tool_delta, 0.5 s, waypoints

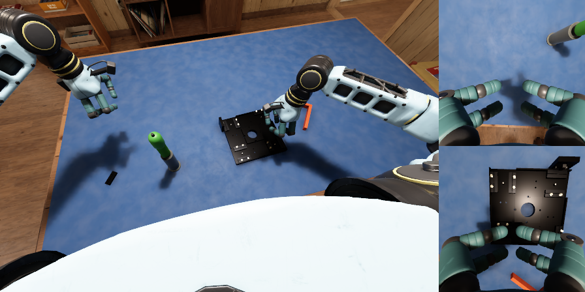R 185 501 317, -19 98 -7, -32 0 95, 10, tips 19 -13 109, 19 13 109, -19 13 109, -19 -13 109. L -323 408 333, 12 99 3, 29 0 -96, 26, tips 19 21 109, 19 -21 109, -19 -21 109, -19 21 109. Base. Camera 1368, 0 90 44, 100 0 0

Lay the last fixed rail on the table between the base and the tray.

R499500500500500500499i500500500m500501501r500500501 L501500500500500500501t500500500i500500500m500500499r500500500 B499568499
